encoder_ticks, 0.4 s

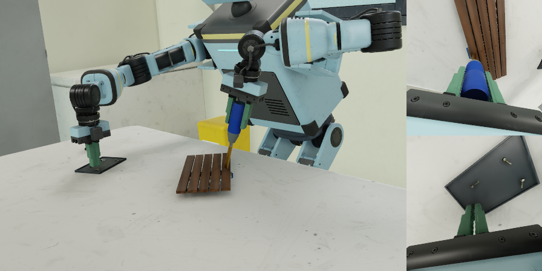R joints 110 8 -84 43 79 -85 119, 671 -123 30, 0 0 -100, -100 -9 0, 5. L joints 142 71 -108 124 102 -71 70, 435 277 159, 10 -28 -95, 32 -90 30, 36. Torso joints 357. Base. Camera 1299 1244 453, -59 -77 -24, -78 63 -8
3298,2144,1097,2534,2949,1077,3406,5,3658,2858,818,3464,3207,1235,2850,36,357,0,0,2048

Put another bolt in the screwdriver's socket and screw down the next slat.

3297,2144,1097,2534,2949,1077,3406,8,3634,2954,828,3469,3243,1292,2749,0,357,0,0,2048
